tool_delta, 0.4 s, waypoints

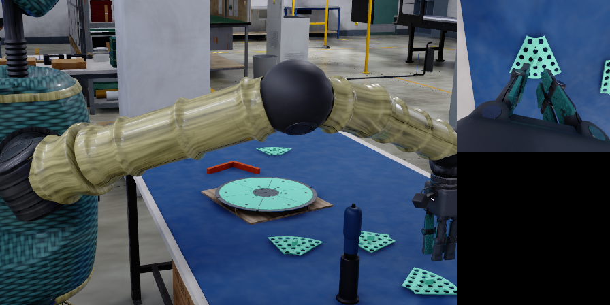R 459 560 1200, 0 100 0, -21 0 98, 24. Base. Camera 646, 0 27 96, 100 0 0

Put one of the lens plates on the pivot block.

R503498557500500503500
